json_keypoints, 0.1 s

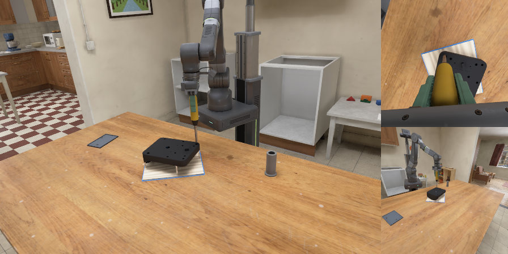R 415 293 255, 1 0 -100, 62 78 1, 33. Base. Camera 958 1207 630, -45 -80 -40, -85 52 -8
{"arm": {"points": [414.3, 292.7, 375.3, 398.4, 272.1, 255.2, 431.5, 314.1, 255.5]}, "base": [0.0, 0.0, 0.000]}

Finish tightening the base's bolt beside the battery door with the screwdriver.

{"arm": {"points": [414.6, 292.6, 370.6, 401.8, 276.2, 250.4, 428.7, 310.3, 250.7]}}
